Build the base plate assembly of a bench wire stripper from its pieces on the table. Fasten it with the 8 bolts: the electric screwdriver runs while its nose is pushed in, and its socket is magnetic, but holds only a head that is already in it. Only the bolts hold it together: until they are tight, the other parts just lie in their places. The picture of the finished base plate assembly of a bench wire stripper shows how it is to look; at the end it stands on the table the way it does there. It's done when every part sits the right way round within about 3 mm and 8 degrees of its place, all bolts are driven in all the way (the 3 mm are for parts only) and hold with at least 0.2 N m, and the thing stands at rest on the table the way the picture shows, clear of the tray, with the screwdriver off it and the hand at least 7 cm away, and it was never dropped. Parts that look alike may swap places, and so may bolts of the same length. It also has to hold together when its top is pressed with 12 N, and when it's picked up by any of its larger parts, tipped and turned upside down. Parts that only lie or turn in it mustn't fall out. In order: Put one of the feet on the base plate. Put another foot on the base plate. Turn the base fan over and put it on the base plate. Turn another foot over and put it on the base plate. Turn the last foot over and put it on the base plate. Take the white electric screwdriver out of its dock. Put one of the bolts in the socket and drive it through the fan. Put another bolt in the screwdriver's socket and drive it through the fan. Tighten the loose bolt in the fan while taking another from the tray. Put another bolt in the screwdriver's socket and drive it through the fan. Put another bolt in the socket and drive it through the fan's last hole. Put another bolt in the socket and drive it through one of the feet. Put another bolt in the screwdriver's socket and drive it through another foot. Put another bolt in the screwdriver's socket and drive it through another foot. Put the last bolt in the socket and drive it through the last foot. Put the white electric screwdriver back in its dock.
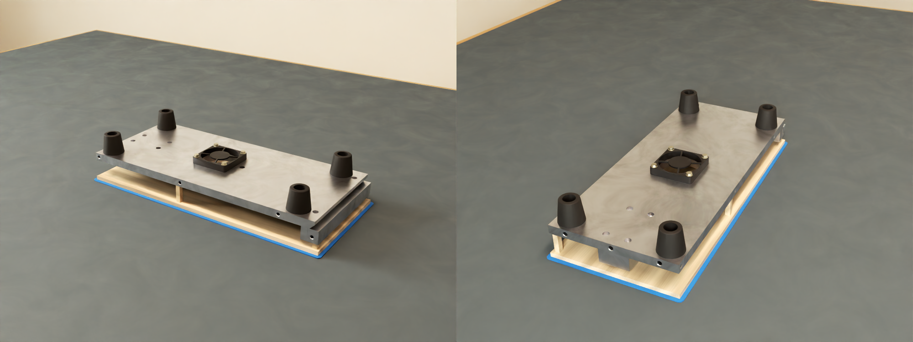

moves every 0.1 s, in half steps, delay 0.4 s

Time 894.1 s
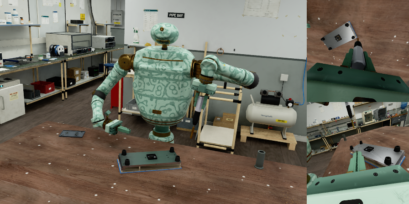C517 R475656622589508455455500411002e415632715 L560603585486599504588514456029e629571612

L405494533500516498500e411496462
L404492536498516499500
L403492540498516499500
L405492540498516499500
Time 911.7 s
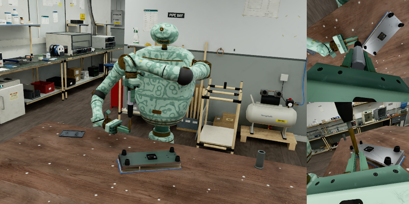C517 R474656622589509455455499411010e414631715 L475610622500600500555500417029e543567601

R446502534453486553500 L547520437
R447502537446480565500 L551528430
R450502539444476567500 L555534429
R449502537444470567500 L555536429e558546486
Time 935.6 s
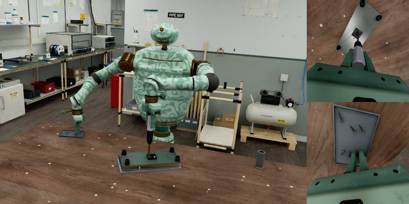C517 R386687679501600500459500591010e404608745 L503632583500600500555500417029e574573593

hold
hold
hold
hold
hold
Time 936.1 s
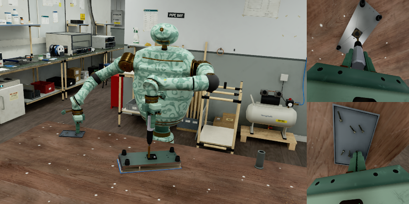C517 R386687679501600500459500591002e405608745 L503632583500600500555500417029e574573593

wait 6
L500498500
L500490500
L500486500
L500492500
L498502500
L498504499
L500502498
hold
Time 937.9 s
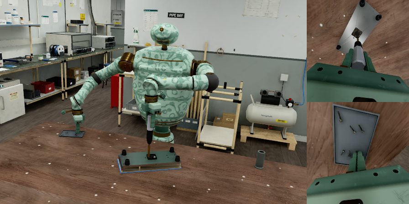C517 R386687679501600500459500591002e405608745 L503631583501600501555500417029e574572593

L499500504
L497498503
L496498499
L497498497
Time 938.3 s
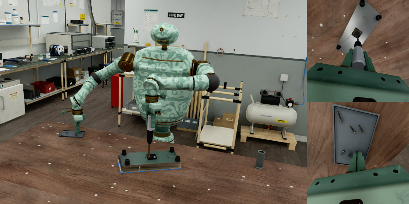C517 R386687679501600500459500591002e405608745 L503631583500600500555500417029e575572593

L499498496
L503498497
hold
L504498501
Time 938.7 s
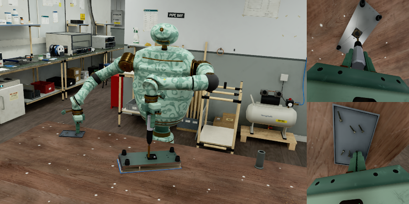C517 R386687679501600500459500591002e405608745 L503631583501600500555500417029e574572593

L505500503
L501500506
L497502505
L495502503
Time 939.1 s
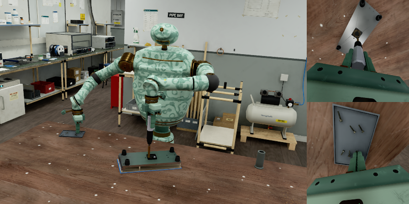C517 R386687679501600500459500591002e405608745 L503631583500600501555501417029e574572593

L496500499
L500500498
L501500498
L502500500
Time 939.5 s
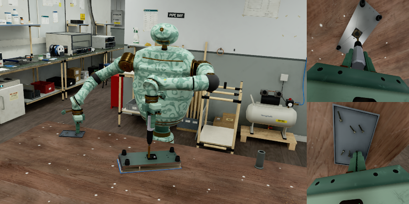C517 R386687679501600500459500591002e405608745 L503632584501600500555499417029e575572593

hold
hold
hold
Le498468500
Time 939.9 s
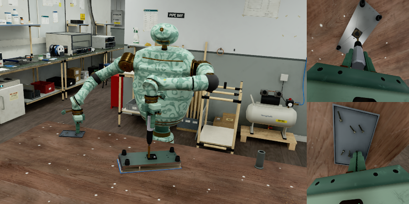C517 R386687679501600500459500591002e405608745 L503632583501600501555500417029e574572593

hold
hold
hold
hold
hold
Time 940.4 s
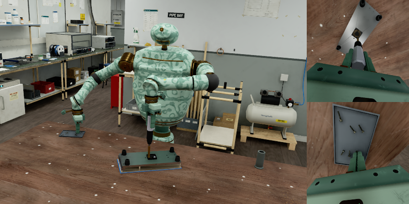C517 R386687679501600500459500591002e405608745 L503632583501600501555500417029e574570593

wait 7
L502502500
hold
L500504500
L500504500
L502506501
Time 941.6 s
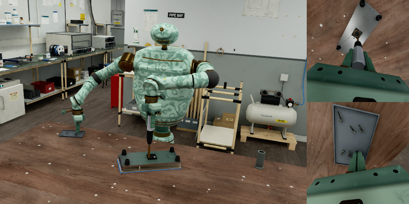C517 R386687679501600500459500591002e405608745 L503632583501600501555500417029e574568593

L502506501
L502506500
L502506500
hold
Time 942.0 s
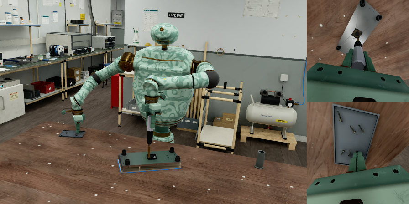C517 R386687679501600500459500591002e405608745 L503632583501600500555500417029e574568593

hold
hold
hold
hold
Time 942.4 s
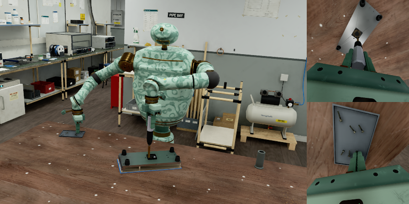C517 R386687679501600500459500591002e405608745 L503632583500600500555500417029e574569593

hold
hold
hold
hold
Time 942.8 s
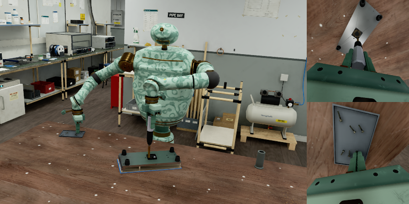C517 R386687679501600500459500591002e405608745 L503632583500600500555500417029e574569593

hold
hold
hold
hold
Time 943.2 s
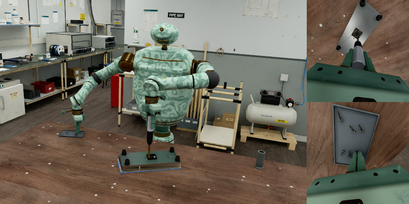C517 R386687679501600500459500591002e405608745 L503632583500600500555500417029e574569593

hold
hold
hold
hold
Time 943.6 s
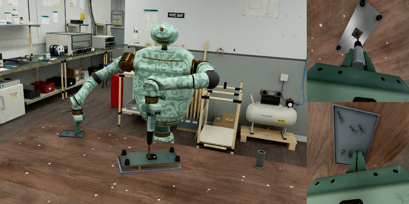C517 R386687679501600500459500591002e405608745 L503632583500600500555500417029e574569593

hold
hold
hold
hold
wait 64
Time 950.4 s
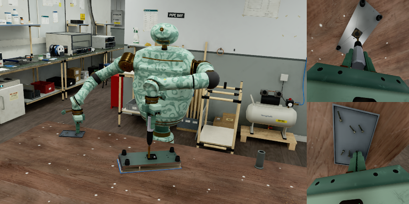C517 R386687679501600500459500591002e405608745 L503632583500600500555500417029e574569593

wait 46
R500492500 L502500500
R500482500 L502498500
R504468499500502500500 L502492500
R507456494500508498500 L500484500
R518452488499522494500 L499468502
R530456478497540488500 L498456509
R542464471498560482500 L489454521
R553470464499574478500 L477454534
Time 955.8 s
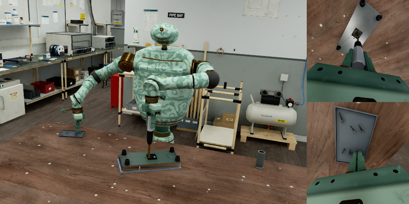C517 R387683679501600500460500592002e404606746 L503632583500600500555500417029e574569593

R560472461501582471500e488496484 L463454552
R562474460502586465500 L454454565
R566476457505586460500 L449454570
R566480457508584457500 L447456570
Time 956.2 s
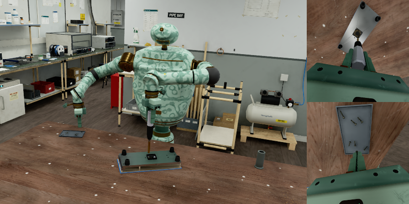C517 R393674675508600497487504599002e401601745 L502625585500600500555500417029e574563593

R566480459513582454500 L449460568
R569480461517580451500e500508490 L449460568
R567482461523578449500 L446462567
R566482459526574446500 L447464562
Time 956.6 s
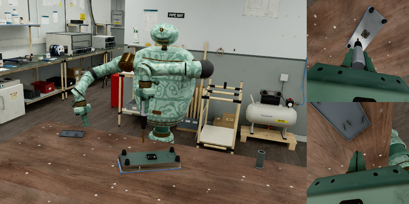C517 R406668666527595488548497588002e398600742 L493615598501600500555500417029e565555596

R566482457532570445500e500520482 L457476552
R566484457535568442500 L469486542
R566486457539564441500 L484496527
R564488458543560438500 L495500512
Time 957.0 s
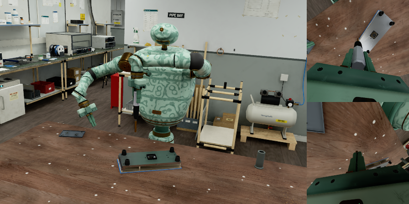C517 R420664657549584477582465545002e397601739 L482607612501600500555500417029e553548601

R564490458547554437500 L501502504
R563490456550550436500
R562492458552546436500 L500498500
R562494460554540435500
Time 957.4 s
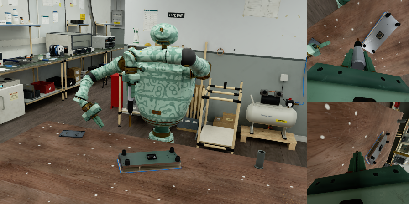C517 R434661648567567468568428491002e397605735 L474604621501600500555500417029e545545605

R562496458558534432500
R559496457560530434500
R558498457563524437500
R558500459562520442500
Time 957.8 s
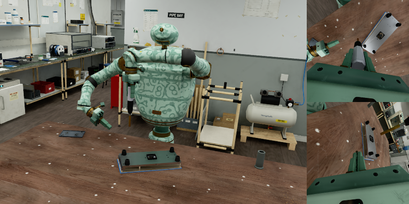C517 R447659639580545461518419444002e400613729 L474605621500600500555500417029e544545605

R557500465556516449500e534538469
R555498470544510461500e538538480
R548492478529506476500
R543488483516504488500
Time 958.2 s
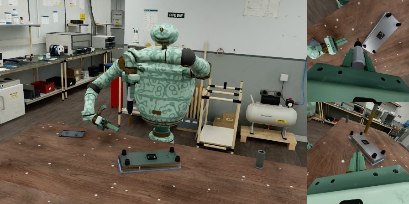C517 R459659630588522458471455416002e405623721 L474605621501600500555500417029e544545605

R530488489507502494500
R519492495
R508494498
hold
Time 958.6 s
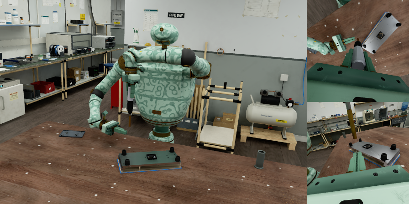C517 R471659623589510456456496410002e412630715 L474605621500600500555500417029e544545605

hold
hold
hold
hold
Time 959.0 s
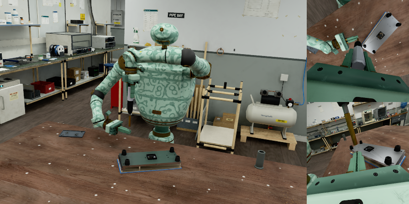C517 R475657621589509455455500411002e413631714 L474605621500600500555500417029e544545605

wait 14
L502502501
L502506501
L502508501
L502508501
L502508501
L502506501
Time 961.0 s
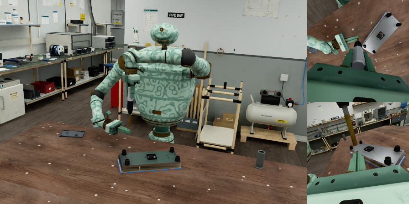C517 R475657621589509455455500411002e413631714 L474606621500600500555500417029e544545605

L500506502
L500508500
L500508500
L500506502
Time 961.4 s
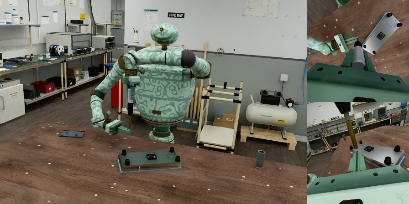C517 R475657621589509455455500411002e413631714 L475608622500600500555500417029e544547605

L500504502
L502506501
L502508500
L502508500
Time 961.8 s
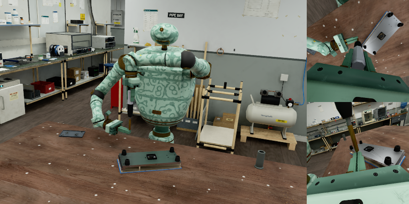C517 R475657621589509455455500411002e413631714 L475610621500600500555500417029e544548604

L502508501
L502508501
hold
hold
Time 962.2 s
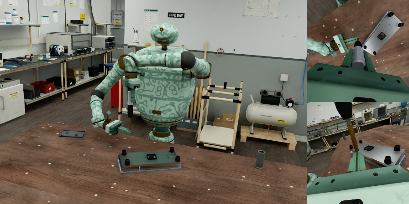C517 R475657621589510455455500411002e412631714 L475611621500600500555500417029e544548604

hold
hold
hold
hold
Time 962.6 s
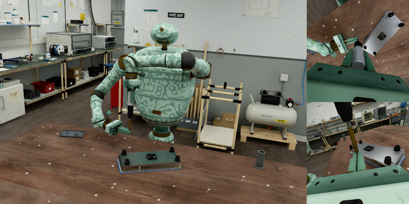C517 R475657621589510455455500411002e413631714 L475612621500600501555500417029e544549604

hold
hold
hold
hold
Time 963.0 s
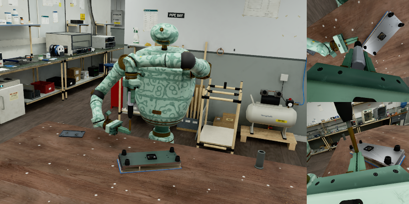C517 R475657621589510455455500411002e412631714 L475612621500600500555500417029e544549604

hold
hold
hold
hold
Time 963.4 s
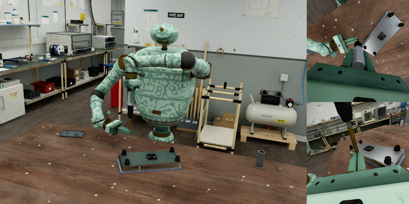C517 R475657621589510455455500411002e412631714 L475612621500600500555500417029e544549604

hold
hold
hold
hold
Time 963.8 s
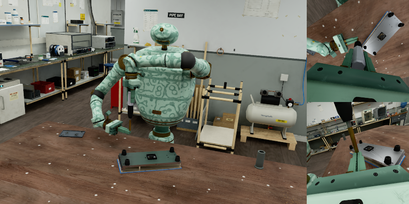C517 R475657621589510455455500411002e412631714 L475612621500600500555500417029e544549604

hold
hold
hold
hold
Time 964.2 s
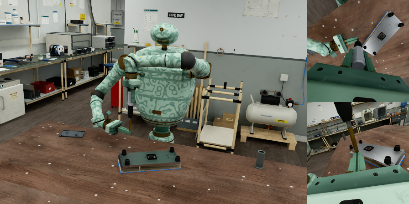C517 R475657621589510455455500411002e412631714 L475612621501600500555500417029e544549604

hold
hold
hold
hold
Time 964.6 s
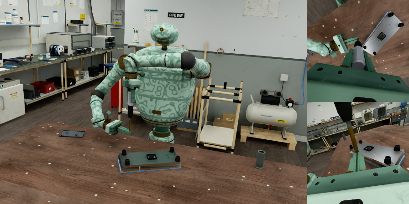C517 R475657621589510455455500411002e412631714 L475612621501600500555500417029e544549604

hold
hold
hold
hold
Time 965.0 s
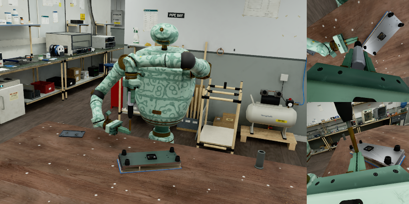C517 R475657621589510455455500411002e412631714 L475612621501600500555500417029e544549604

hold
hold
hold
hold
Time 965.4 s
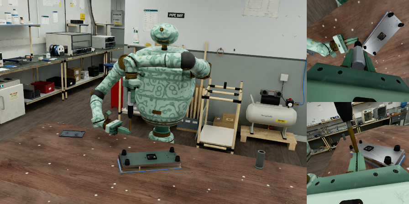C517 R475657621589510455455500411002e412631714 L475612621501600500555500417029e544549604

R500496502500500500514
R500496502500500500508
R500498502
L500498502
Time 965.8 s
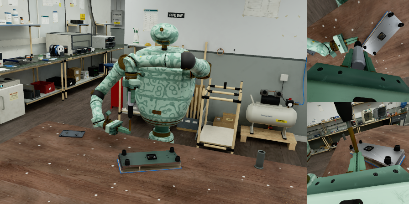C517 R475657621589510455455500411002e412631714 L475612621501600500555500417029e544549604

hold
hold
hold
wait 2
L500496500
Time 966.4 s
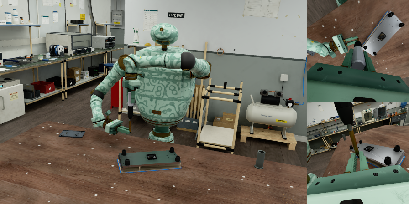C517 R475657621589510455455500411011e412631714 L475612622501600500555500417029e544549604

L502490500
R495498505 L502478500
R484498512 L502466500
R466498521 L504456499500502500500
R449498527499500502500 L509458496498508500500
R436500532497498513500 L523474486500522500500
R427502536494496528500 L540494472500536500500
R419500540492492543500 L556510460500546500500
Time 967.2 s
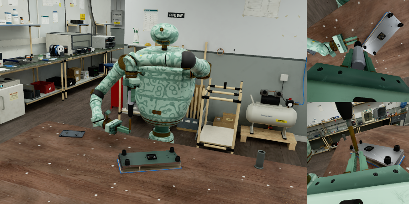C517 R474656622589510455455500411010e412630715 L475609621500600501555500417029e545547604

R416500543490490554500 L565522453500554500500
R411502542489486558500 L569528454500556498500e568556467
R408504543492482560500 L572532456500556498500
R402506544492480560500 L571534454500556500500
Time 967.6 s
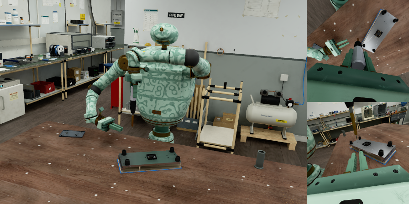C517 R460656629588518456456493410010e405622721 L480604618500600500542500409029e550546602

R400508547494476559500 L569540452500556500500
R404512544498474558500 L565544455500552498500
R405514542500472558500 L555546462501546498500
R404518544502468557500 L539548472500534498500
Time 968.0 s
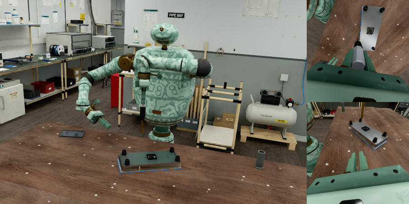C517 R441657638578550461472472408010e393603726 L494610608500600500502500400029e565557595

R400520547503466557500 L524544482500522500500
R396522548507466554500 L513532493500510500500
R399522549510464551500 L503518497
R401522551512464549500
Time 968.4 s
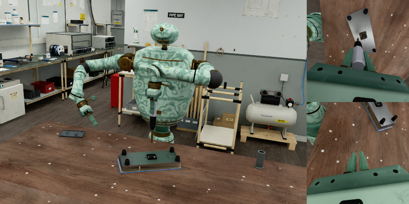C517 R421659647556578472504463407010e388583727 L507619598501600500465500406029e579570593

R403524548513462546500
R404526546511462538500
R408530543509464527500
R415536539506468515500
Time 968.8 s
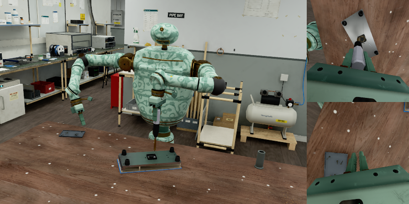C517 R399663657527595486540476411010e386574726 L511627596501600500455500411029e583577593

R432542533502472508500
R456546523501482504500
R478544511500490502500
R495532503
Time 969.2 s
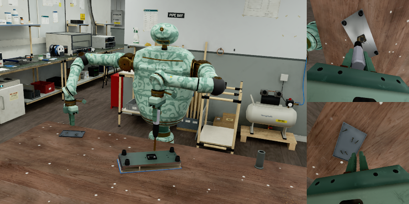C517 R379669666503600497566496425010e386572726 L511627596501600500456500410029e583577593

R500520502
R502510501
hold
hold
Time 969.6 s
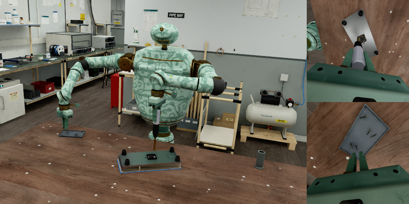C517 R369678671500600499577499436010e387581727 L510627596501600500456500410029e583577593

hold
hold
hold
hold
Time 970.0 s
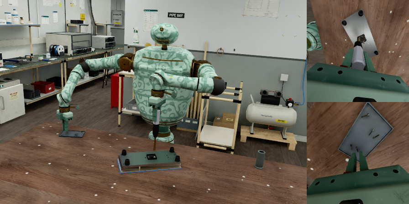C517 R369681671499600499577500436010e388584727 L510627596501600500456500410029e583577593

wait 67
L502500501
L502502501
L502502501
L500502502
L500504502
L500504500
L502504500
L500496502
